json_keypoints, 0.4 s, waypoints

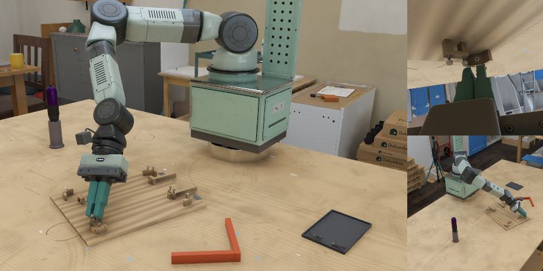R 592 0 49, 61 34 -72, -41 91 8, 6. Camera 1094 614 485, -78 -53 -33, -57 82 2
{"arm": {"points": [518.9, -40.7, 134.6, 597.6, -11.8, 47.8, 587.0, 11.7, 49.8]}}

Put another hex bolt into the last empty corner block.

{"arm": {"points": [518.8, -40.7, 136.8, 595.8, -9.5, 49.7, 587.6, 8.7, 51.2]}}
